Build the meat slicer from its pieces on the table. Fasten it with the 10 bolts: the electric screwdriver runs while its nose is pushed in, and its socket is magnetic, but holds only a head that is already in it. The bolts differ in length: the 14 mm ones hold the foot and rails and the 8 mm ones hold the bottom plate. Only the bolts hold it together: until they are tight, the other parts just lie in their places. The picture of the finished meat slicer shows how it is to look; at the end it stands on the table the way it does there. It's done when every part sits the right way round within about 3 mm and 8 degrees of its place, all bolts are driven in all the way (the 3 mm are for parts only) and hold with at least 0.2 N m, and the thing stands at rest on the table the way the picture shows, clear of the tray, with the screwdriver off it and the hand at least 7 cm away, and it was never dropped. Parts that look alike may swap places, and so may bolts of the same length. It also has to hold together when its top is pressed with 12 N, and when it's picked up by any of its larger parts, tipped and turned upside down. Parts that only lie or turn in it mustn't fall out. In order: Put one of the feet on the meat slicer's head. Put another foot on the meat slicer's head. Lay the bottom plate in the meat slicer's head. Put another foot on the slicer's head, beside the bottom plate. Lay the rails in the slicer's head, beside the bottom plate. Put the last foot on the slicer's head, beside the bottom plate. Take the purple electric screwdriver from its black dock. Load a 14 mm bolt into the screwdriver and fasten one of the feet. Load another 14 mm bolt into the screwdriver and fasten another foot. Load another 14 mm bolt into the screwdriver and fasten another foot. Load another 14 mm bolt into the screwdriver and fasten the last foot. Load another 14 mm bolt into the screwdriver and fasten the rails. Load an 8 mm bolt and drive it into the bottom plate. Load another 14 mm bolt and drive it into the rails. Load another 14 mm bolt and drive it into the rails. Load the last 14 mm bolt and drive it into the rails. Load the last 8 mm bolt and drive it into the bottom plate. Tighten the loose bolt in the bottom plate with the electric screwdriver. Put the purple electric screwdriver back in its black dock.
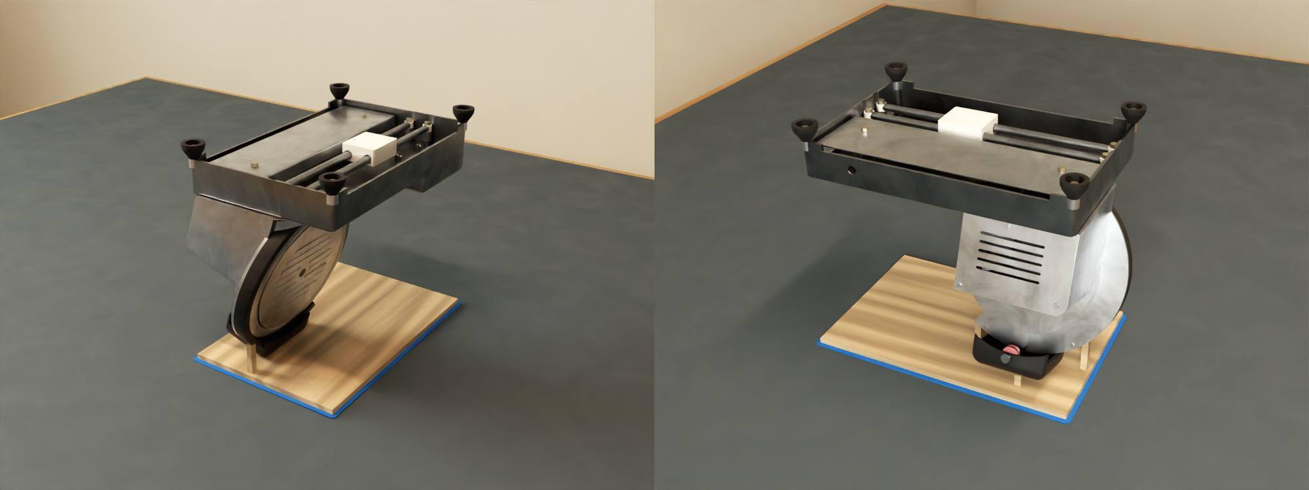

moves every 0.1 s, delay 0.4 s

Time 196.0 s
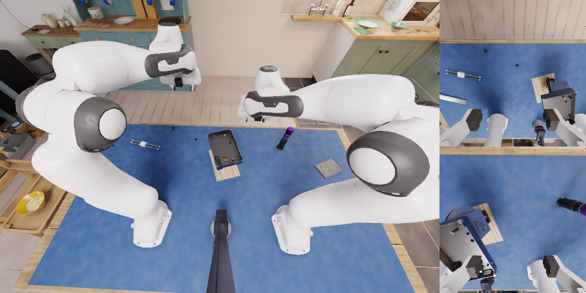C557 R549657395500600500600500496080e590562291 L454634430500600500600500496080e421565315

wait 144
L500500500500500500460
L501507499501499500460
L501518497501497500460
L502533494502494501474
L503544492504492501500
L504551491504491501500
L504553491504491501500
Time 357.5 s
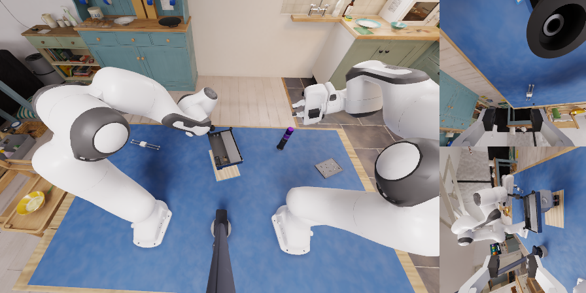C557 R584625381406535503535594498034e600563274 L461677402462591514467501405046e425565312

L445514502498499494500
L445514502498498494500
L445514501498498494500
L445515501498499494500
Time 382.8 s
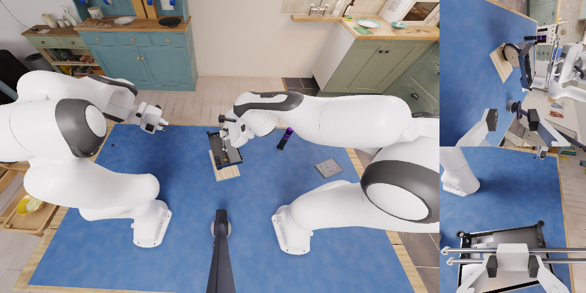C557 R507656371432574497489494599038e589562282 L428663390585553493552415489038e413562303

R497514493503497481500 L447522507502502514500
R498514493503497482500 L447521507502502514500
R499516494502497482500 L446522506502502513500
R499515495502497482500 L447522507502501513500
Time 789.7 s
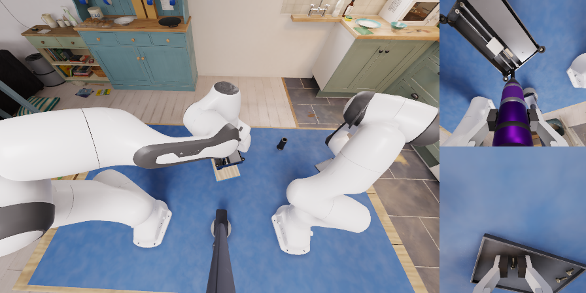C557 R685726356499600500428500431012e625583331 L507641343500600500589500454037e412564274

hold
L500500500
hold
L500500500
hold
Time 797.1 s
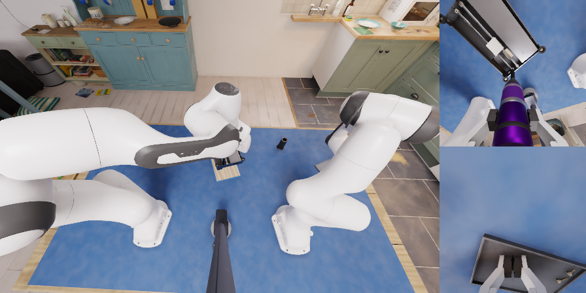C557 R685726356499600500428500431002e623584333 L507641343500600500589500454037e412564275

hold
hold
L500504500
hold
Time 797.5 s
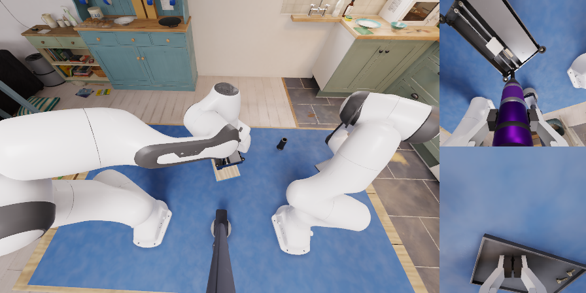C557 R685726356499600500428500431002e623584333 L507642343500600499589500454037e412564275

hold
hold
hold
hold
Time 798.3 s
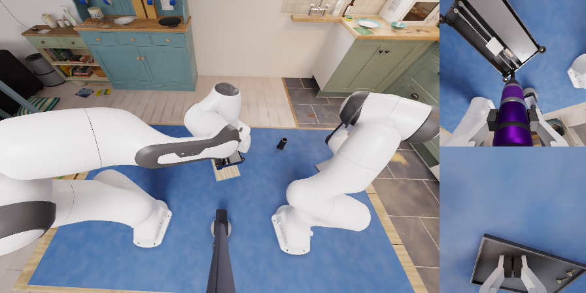C557 R685726356499600500428500431002e623584333 L507642343500600499589500454037e412564275

hold
L499504500
hold
hold
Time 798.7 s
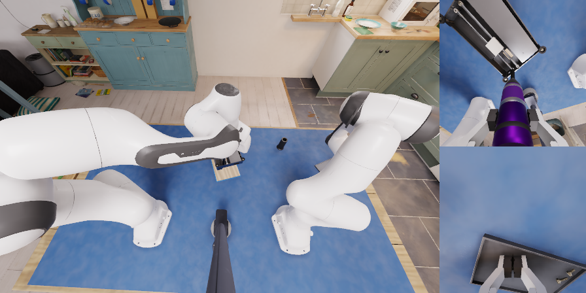C557 R685726356499600500428500431002e623584333 L507642343500600499589500454037e413564275

hold
hold
L500504499
hold
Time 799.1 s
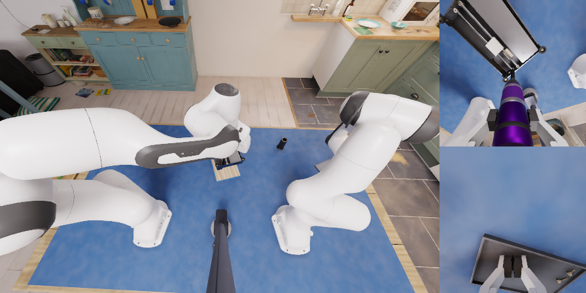C557 R685726356499600500428500431002e623584333 L507642343500600499589500454037e412564275

hold
hold
L499504500
hold
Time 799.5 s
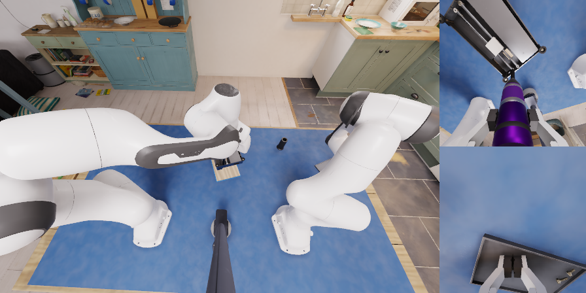C557 R685726356499600500428500431002e623584333 L507642343500600500589500454037e412564275

hold
hold
L500504500
hold
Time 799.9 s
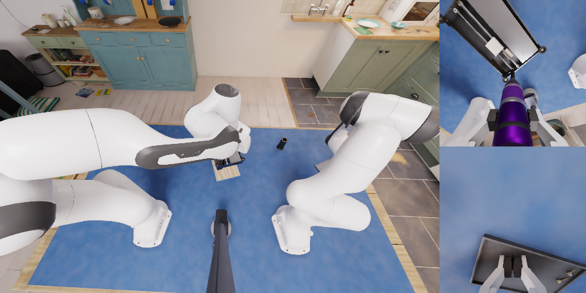C557 R685726356499600500428500431002e623584333 L507643343500600500589500454037e412564275

hold
hold
hold
hold
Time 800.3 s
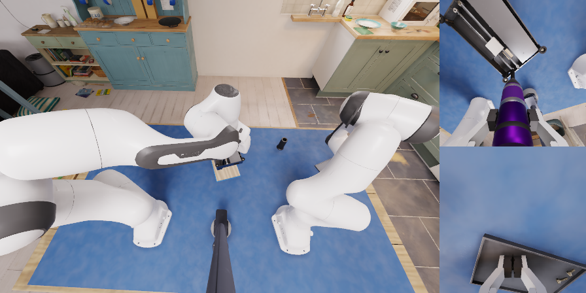C557 R685726356499600500428500431002e623584333 L507643343500600500589500454037e412564275

hold
hold
hold
hold
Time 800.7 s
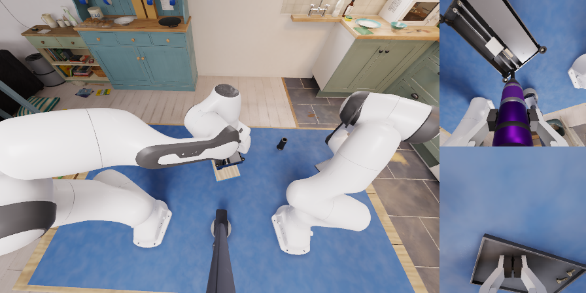C557 R685726356499600500428500431002e623584333 L507643343500600500589500454037e413564275

hold
hold
L499502500
L499499500
L500498500
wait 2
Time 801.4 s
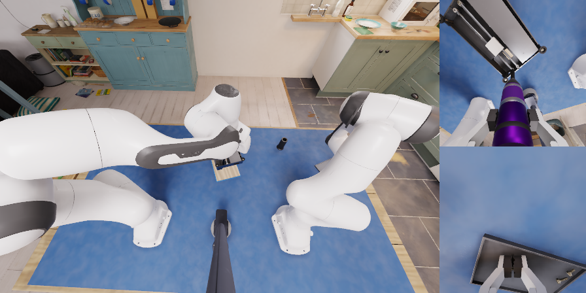C557 R685726356499600500428500431003e623584333 L507643343500600500589500454037e413564275

hold
hold
Re495502505 Le502501496
hold
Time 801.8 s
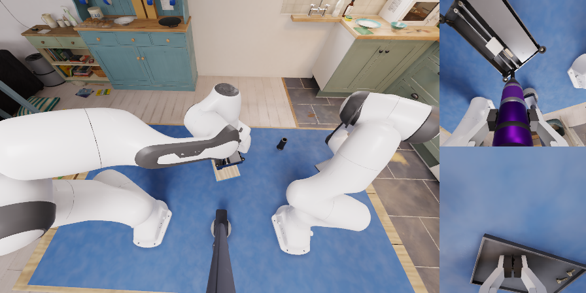C557 R685726356499600500428500431003e623584333 L507642343500600500589500454037e412564275

hold
hold
hold
hold
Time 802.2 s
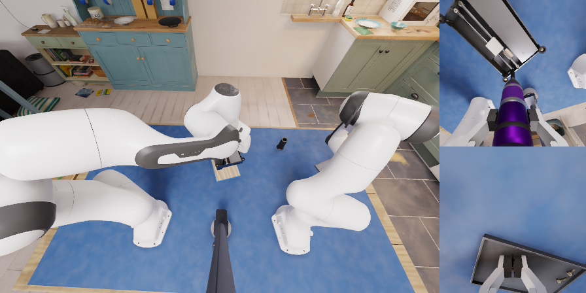C557 R685726356500600500427500431003e622584333 L507642343500600500589500454037e413564274

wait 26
R500499500 L500500500
R499491500501499501500 L500496500
R496480501502499503500 L500490500
R485470504504498507500 L500483500
R470467507506496511500 L500479500
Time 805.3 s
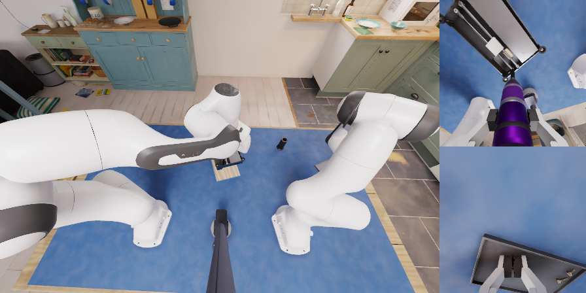C557 R685726356499600500428500431003e622584334 L507642343500600500589500454037e413564274

R458469509508495514500 L501479501
R451473510508495515500 L502478502
R448477511508495516500 L507477507
R446479512508494516500 L512476512
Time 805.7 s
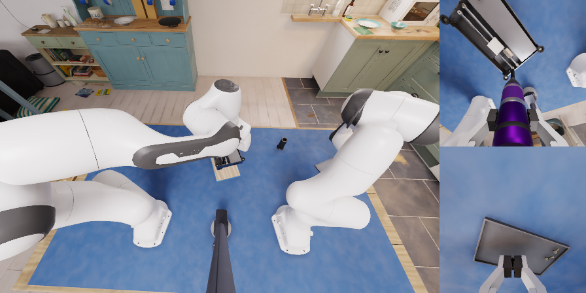C557 R681717357493600504429498429003e619579328 L507638343500600500589500454037e412564273

R445481511508494516500 L517479517
R445482512508494516500 L521482520
R445483512509494516500 L523487522
R444483512509495516500 L524489523
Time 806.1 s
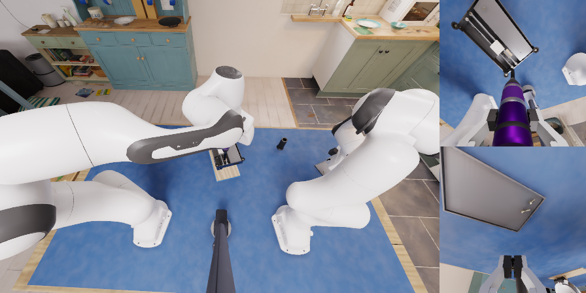C557 R661706362472595514436493424003e613569313 L509629345500600500589500454037e412564273

R444483512508495516500 L524491523
R445483511508494516500 L524492524
R445483511508494516500 L524494524
R445483512509495516500 L524494523
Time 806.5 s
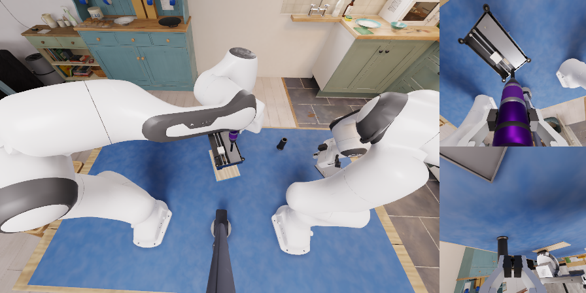C557 R638699366451585522444490417003e608565304 L518622353500600499589500454037e419563283

R445483512509495516500 L525494523
R445483511508494516500 L525494523
R445482511508494516500 L524495524
R445483511509494517500 L524496523
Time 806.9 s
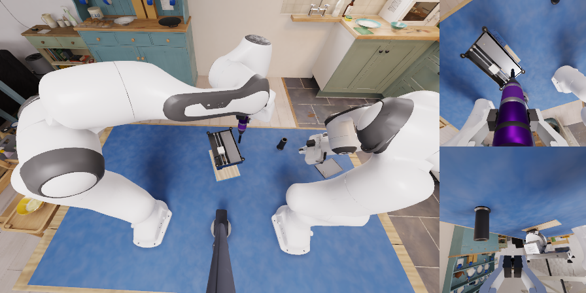C557 R615692371433569526453488412003e604564298 L528619363500600499589500454037e427563295

R445483511509495517500 L525498524
R446483511508495516500 L525502523
R446482511508495516500 L522507522
R446483511509494516500 L520512519
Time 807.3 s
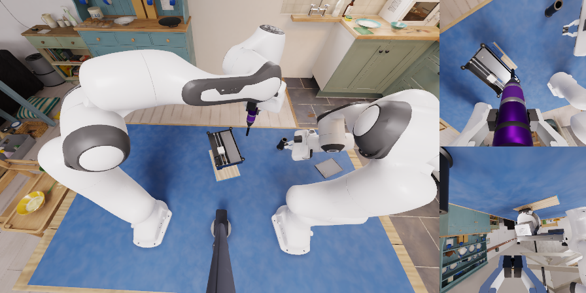C557 R592685375418550528463490408003e602563297 L538617373500600500589500454037e435566309

R447485510508495515500 L514516514
R451486510508495514500 L508519508
R463488508506497511500 L504516503
R476491505503498507500 L501512501
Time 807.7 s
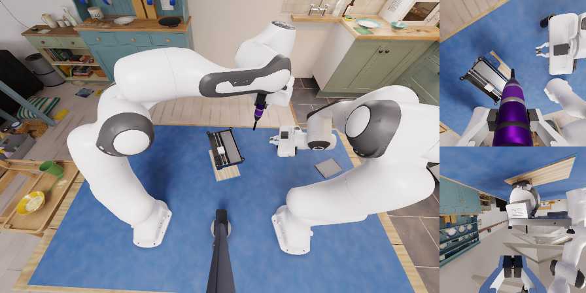C557 R570678380407527525472494404003e599564302 L548619382500600499589500454037e444573321

R489494503 L500505500
R496499501500500501500
R500500501
R500500500
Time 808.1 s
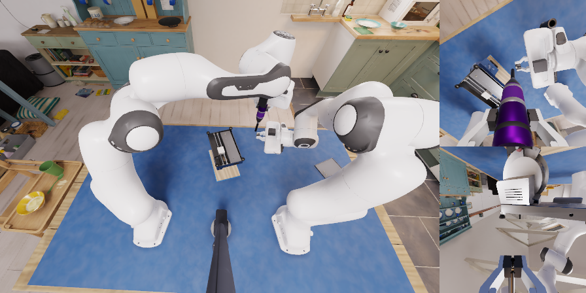C557 R552672384403509521479500402003e596565309 L551626385500600499589500454037e447576325

hold
hold
hold
hold
hold
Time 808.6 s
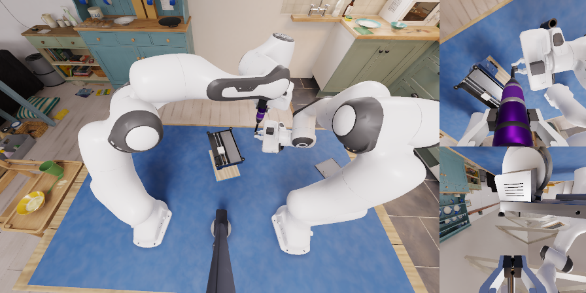C557 R550671384402507521479499402003e596566309 L551627385500600500589500454037e447576325

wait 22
L500501499
L501502497501500501500
L501502498
L501501499
L499501501
L500501500
L500502500
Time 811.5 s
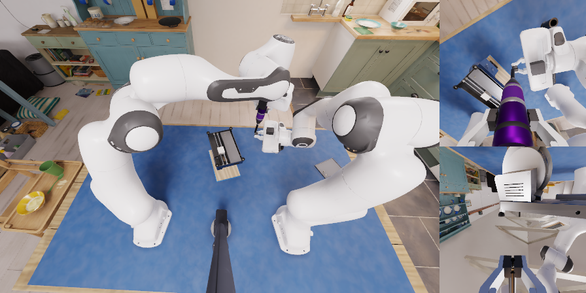C557 R550671384402507521479499402003e596566309 L551628384499600500589501454037e447576325

L500503500
L500504500
L499504500
L500505500
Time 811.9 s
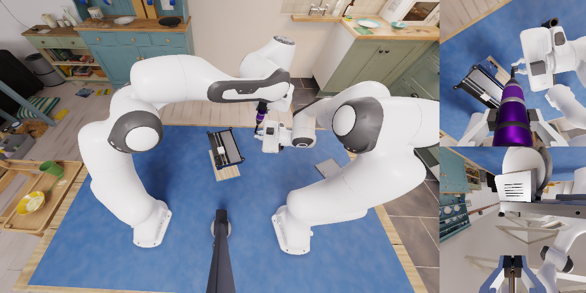C557 R550671384402507521479499402003e596566309 L551629384499600500589501454037e447576325

L500505500
hold
hold
L499502500
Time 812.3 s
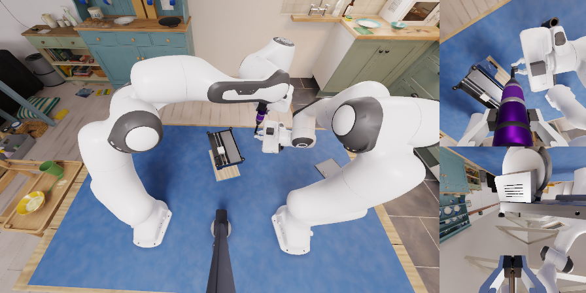C557 R550672384402508521479499402003e596566310 L551630384499600500589501454037e447576325

L499500500
hold
L500500500
hold
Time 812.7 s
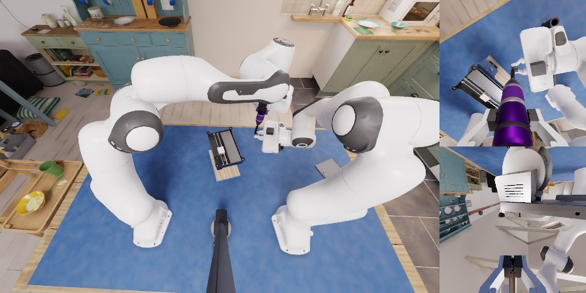C557 R550672384402508521479499402003e596566310 L551630384499600500589501454037e447576325

hold
L500500500
hold
Le502499495
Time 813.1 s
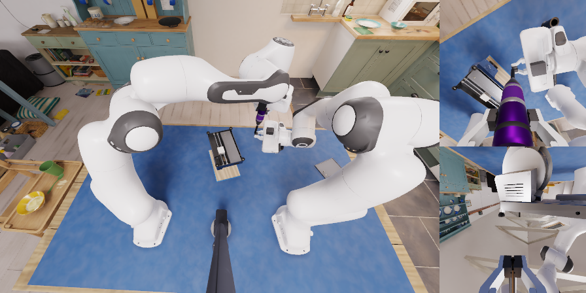C557 R550671384402507521479499402003e596566309 L551630384499600500589501454037e447576325

hold
hold
hold
hold
hold
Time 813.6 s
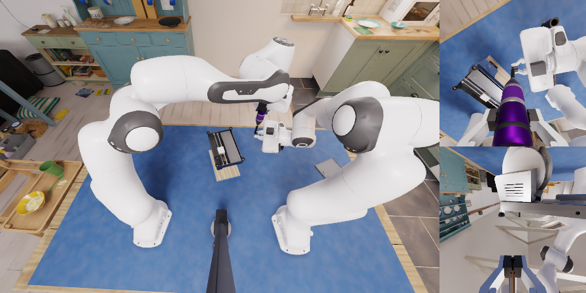C557 R550671384402507521479499402002e596566309 L551630384499600500589501454037e447576324

hold
hold
hold
hold
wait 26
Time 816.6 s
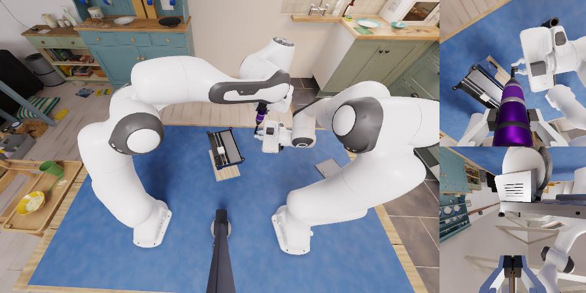C557 R550671384402507521479499402002e596566309 L551630384499600500589501454037e448576324

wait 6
R500499500500500500519
R500500500
hold
hold
hold
R506500499 L499491498
R515500497 L496481496
R526502494502498496500 L488474487
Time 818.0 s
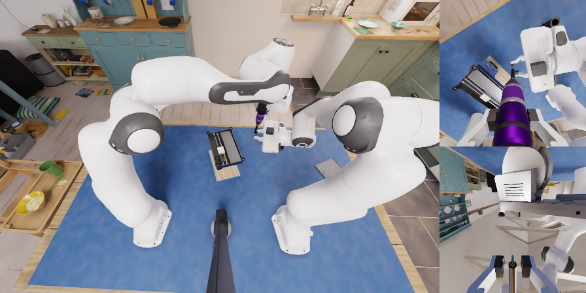C557 R550671384402507521479499402021e596566309 L551630384499600500589501454037e448576324

R533505491504494491490 L477476476
R539508490505491487500 L469483467
R542510489506490485500 L465490463
R543512489506490484500 L463496462
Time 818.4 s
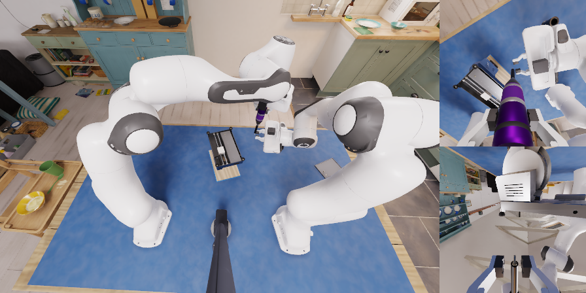C557 R553671383403507521479499402021e597565309 L550627383499600500589501454037e447575323

R543514489506489484500 L462498461
R542515488506489484500 L462501462
R542515488506490484500 L463503462
R542516488506490484500 L465509463
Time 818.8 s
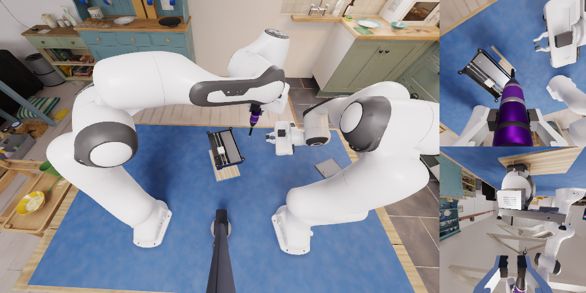C557 R568674379403522512490509401011e600565306 L539620371500600501589501454037e436567309

R543516489506490484500 L467516465
R542516489506490484500 L474525474
R542516488506490483500 L485529485
R543517488506490483500 L494529494
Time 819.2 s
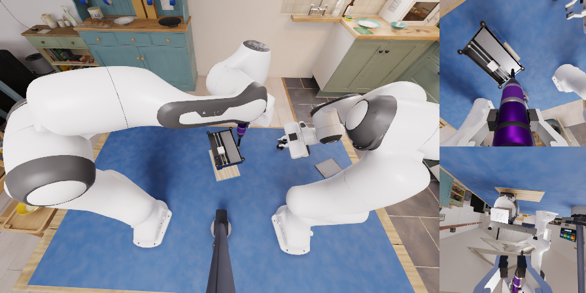C557 R586680374409542501507518402011e602565305 L523621355500600501589500454037e423562290

R543517489506490484500 L499524498
R543517489506490484500 L500515500
R542516489506489483500
R542516489506490483500 L500499500
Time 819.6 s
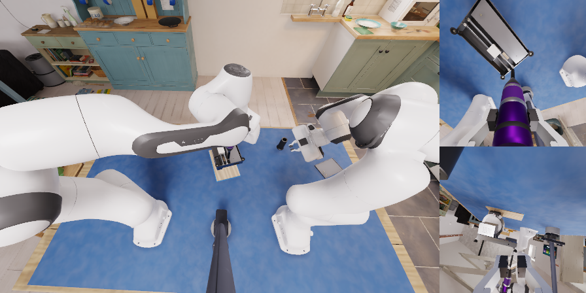C557 R604687369421561494525523406011e604565304 L513630344499600501589501454037e414563278

R543517489506490484500
R543517488506490484500
R542517489506490483500
R542518489506490483500
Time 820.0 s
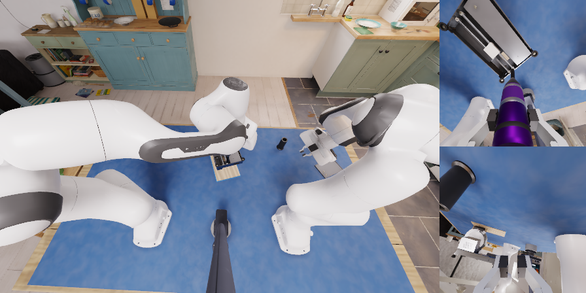C557 R621693365438578490544523413011e606565304 L512638344499600500589501454037e415563278

R542520489506490483500
R540522490506490484500
R539524491506490484500
R535528492506490484500
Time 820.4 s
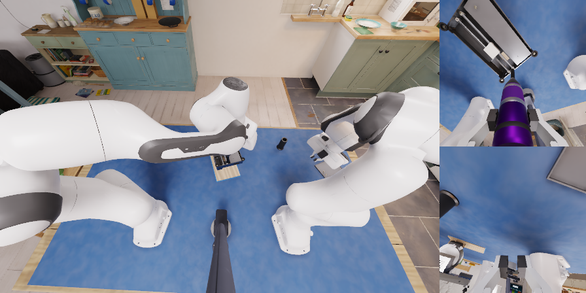C557 R639700360458590490560519422011e608565305 L512638344499600500589501454037e414563278

R531532493507491483500
R521531494505492486500
R510527496503495491500
R503518500502498495500
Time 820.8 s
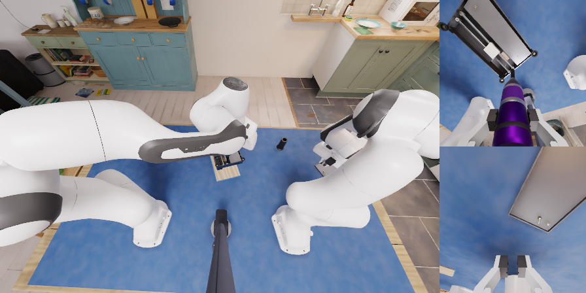C557 R656709356480598493574511434011e611568311 L512638344499600501589501454037e414563278

R500509500
hold
R500500500
hold
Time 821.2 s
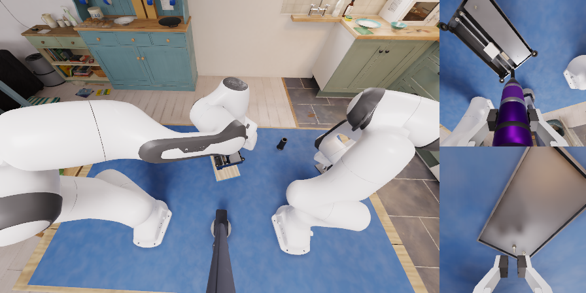C557 R665721354497600499582502443011e617574322 L512638344499600501589501454037e414563278

Re504500497
hold
hold
hold
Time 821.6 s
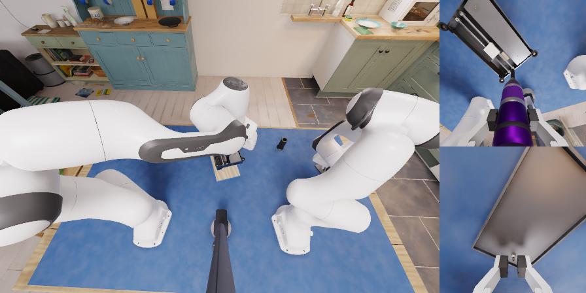C557 R665723354499600500582500443011e618576324 L512638344499600500589501454037e415563278

hold
hold
hold
hold
hold
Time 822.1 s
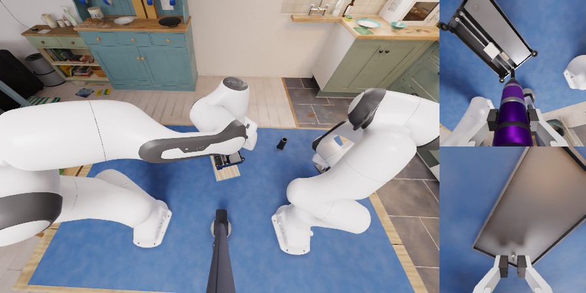C557 R665723354499600500582500443011e619576323 L512638344499600500589501454037e415563278

hold
hold
hold
hold
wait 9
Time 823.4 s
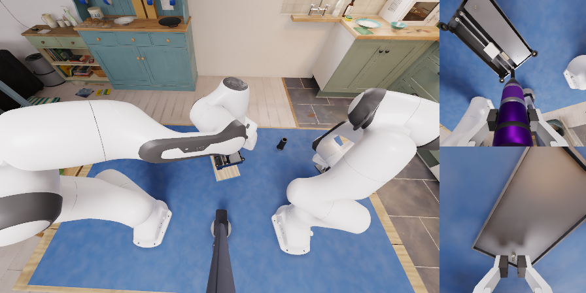C557 R665723354499600500582500443011e619576323 L512638344499600500589501454037e415563278

hold
hold
hold
hold
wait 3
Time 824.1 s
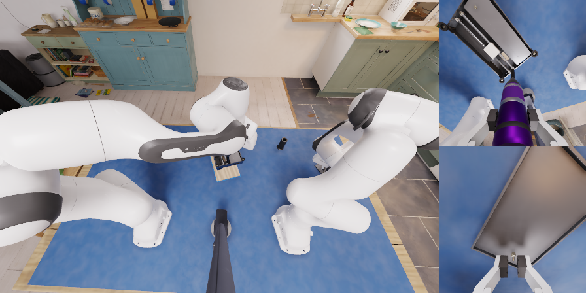C557 R665723354499600500582500443011e619576323 L512638344499600500589501454037e415563278

hold
hold
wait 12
R500502499500499500500 L499500500500500499500
R500503498 L499501500
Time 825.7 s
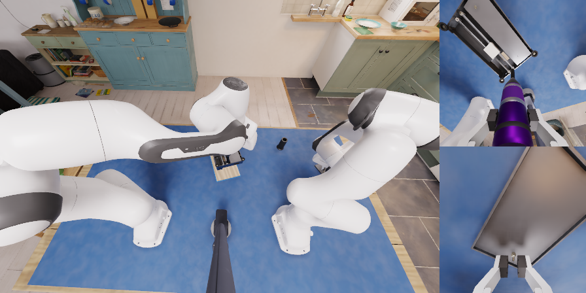C557 R665723354499600500582500443011e619576323 L512638344499600500589501454037e415563278

R500504498 L500501500
R500504500 L500501500
R500505500 L500502500
R500504500 L500502500
R500503500
